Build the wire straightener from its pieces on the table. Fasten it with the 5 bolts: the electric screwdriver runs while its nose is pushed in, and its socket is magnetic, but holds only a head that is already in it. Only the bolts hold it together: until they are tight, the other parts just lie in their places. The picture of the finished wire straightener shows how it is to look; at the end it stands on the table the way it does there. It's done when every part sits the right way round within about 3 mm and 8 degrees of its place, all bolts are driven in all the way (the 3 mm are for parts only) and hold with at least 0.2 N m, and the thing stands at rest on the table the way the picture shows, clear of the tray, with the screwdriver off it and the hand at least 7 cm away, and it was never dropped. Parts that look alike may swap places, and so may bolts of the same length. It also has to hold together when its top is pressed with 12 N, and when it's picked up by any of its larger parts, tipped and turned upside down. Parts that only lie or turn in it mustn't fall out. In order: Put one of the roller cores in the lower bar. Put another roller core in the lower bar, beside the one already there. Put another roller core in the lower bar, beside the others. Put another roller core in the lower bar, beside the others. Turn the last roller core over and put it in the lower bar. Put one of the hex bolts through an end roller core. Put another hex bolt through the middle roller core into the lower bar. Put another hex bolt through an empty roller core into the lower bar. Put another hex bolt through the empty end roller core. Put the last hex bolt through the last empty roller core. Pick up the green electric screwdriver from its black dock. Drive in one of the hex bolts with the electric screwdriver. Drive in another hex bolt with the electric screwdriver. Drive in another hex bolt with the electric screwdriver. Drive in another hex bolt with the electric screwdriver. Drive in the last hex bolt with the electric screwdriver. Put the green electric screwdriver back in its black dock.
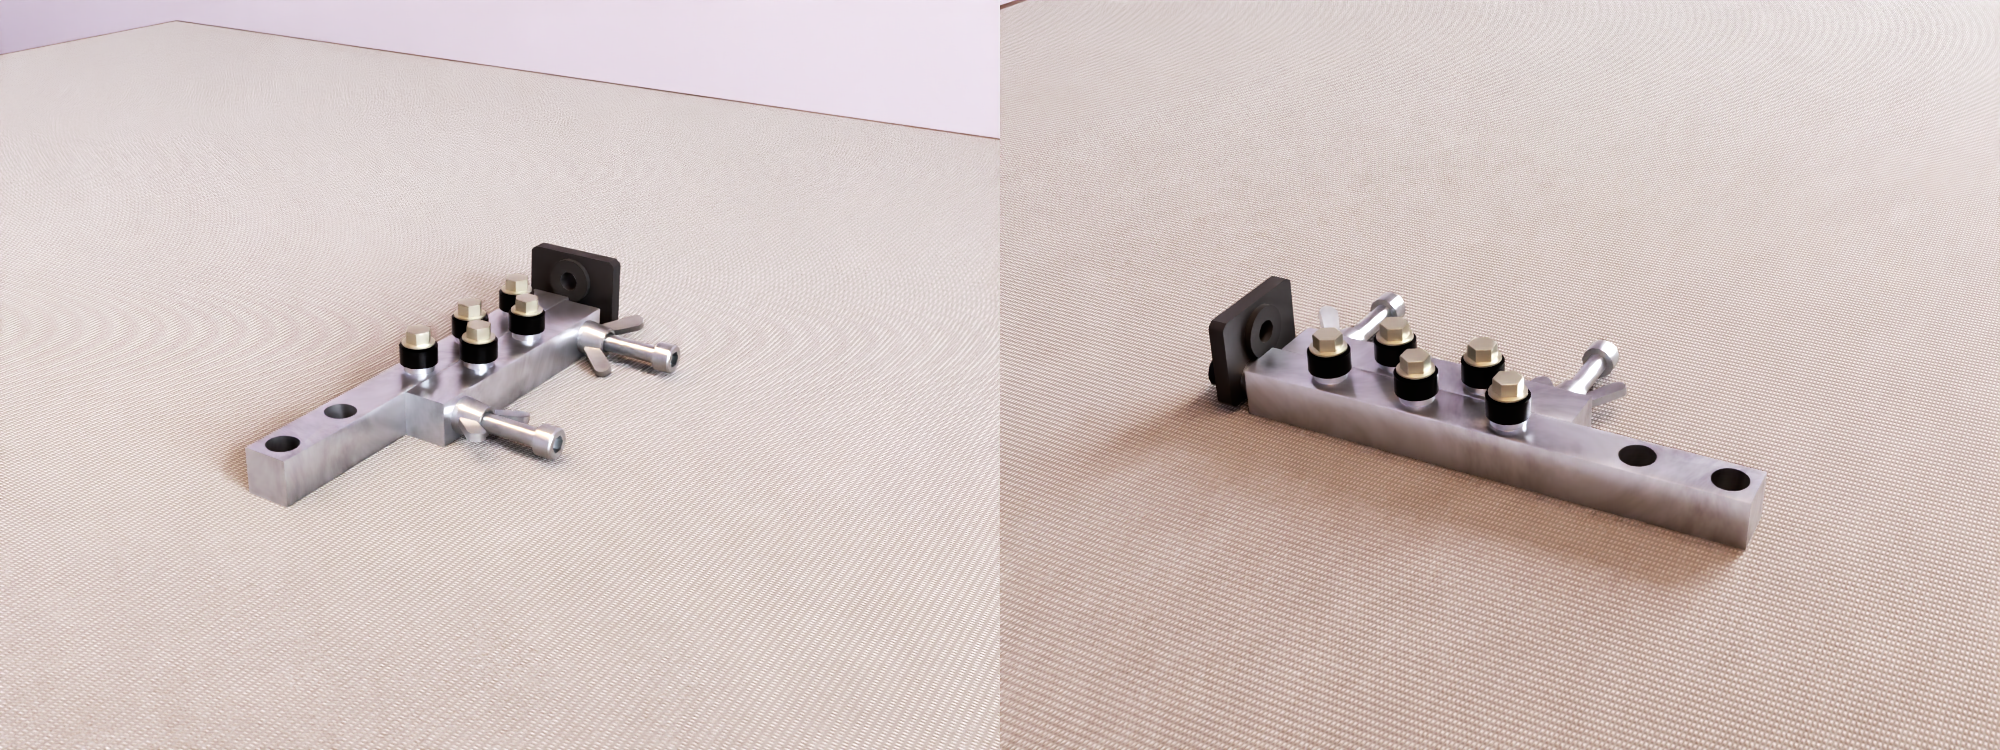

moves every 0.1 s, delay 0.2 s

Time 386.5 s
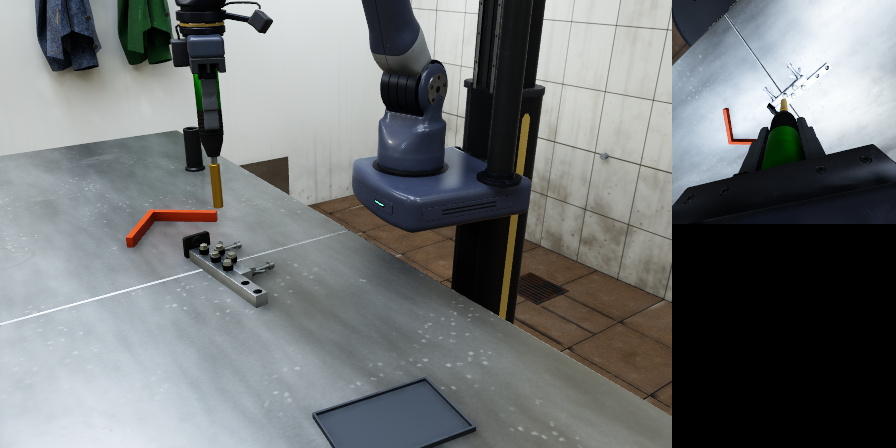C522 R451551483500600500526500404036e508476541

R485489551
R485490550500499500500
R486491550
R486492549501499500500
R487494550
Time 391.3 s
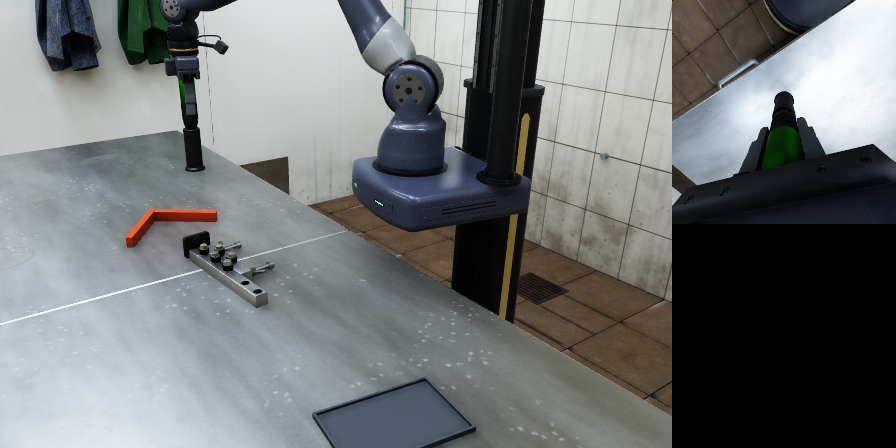C522 R413577611499600500534500406036e487481590

hold
hold
R501501499500500499523
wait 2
R501501500
hold
R501495500
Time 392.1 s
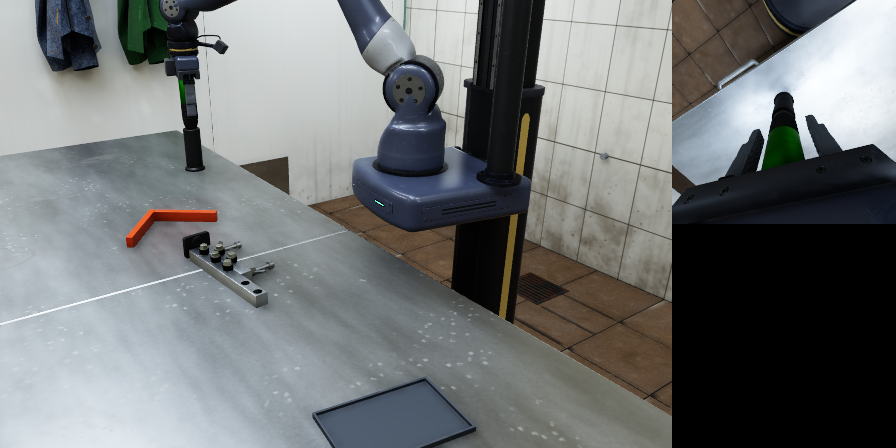C522 R413577611500600500534500406059e486482589

R501486500500500501500
R501474500
R501466500
R500461500
R500459500
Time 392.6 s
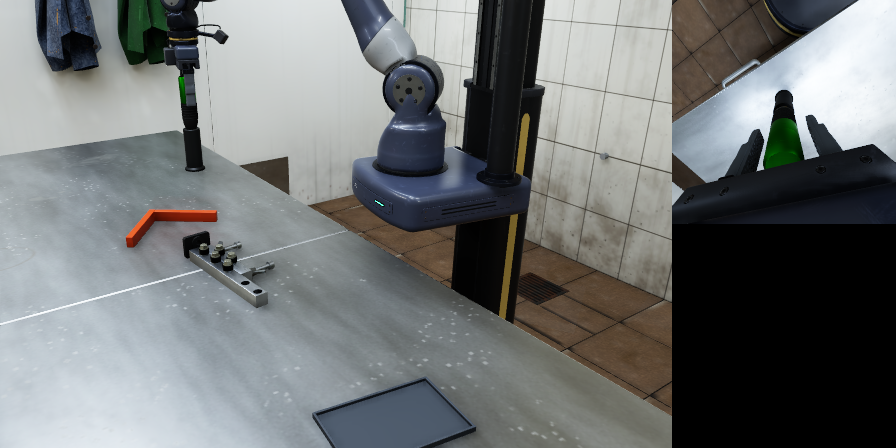C522 R413569611499600500534501406059e489480589

R500463500
R500469500
R500480500
R501487500
R501493500
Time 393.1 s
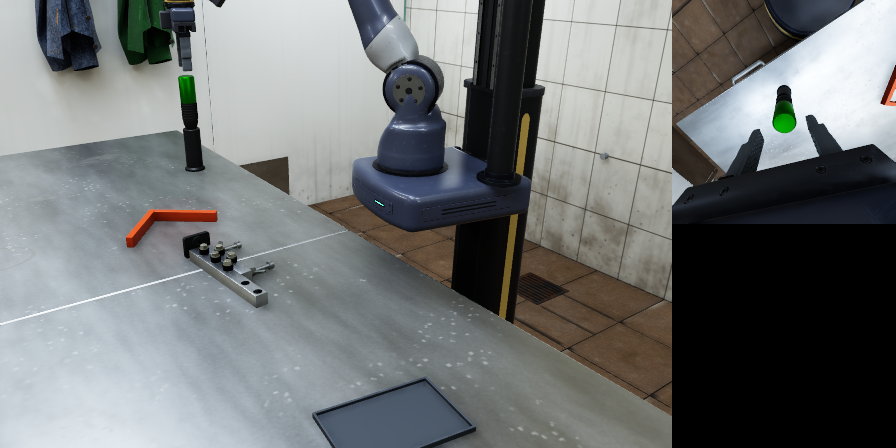C522 R413550611499600500534501406059e493477588

hold
hold
hold
hold
hold
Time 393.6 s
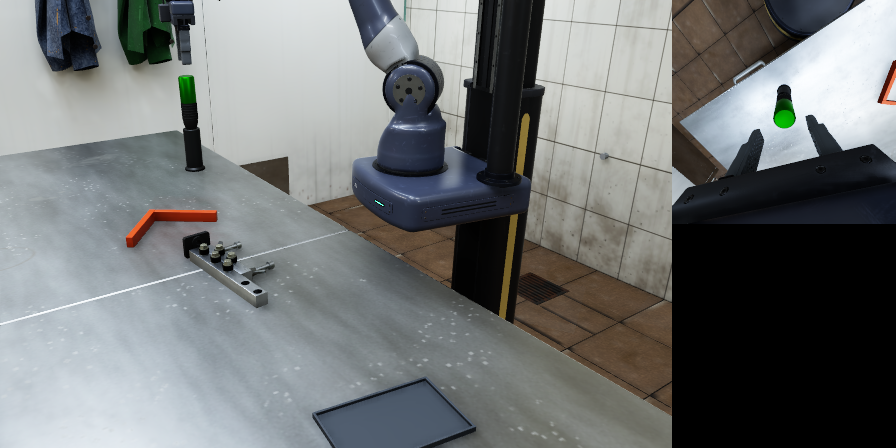C522 R413548611499600500534501406059e494477587

hold
hold
hold
hold
hold
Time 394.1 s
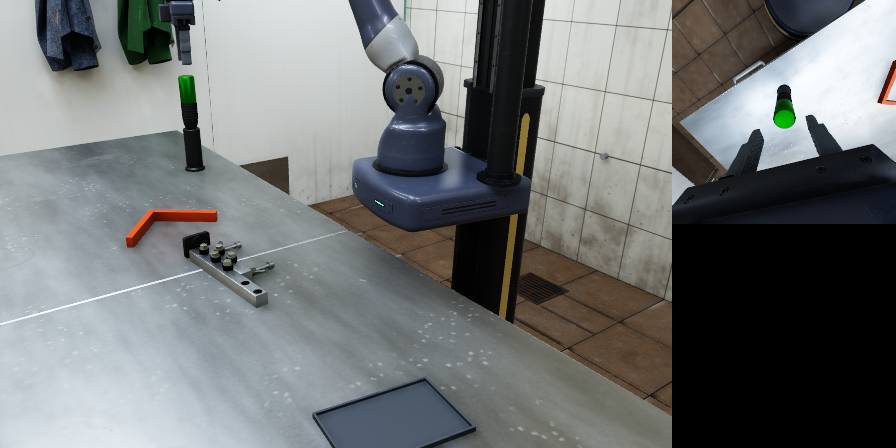C522 R413548611499600500534501406059e494477587

done
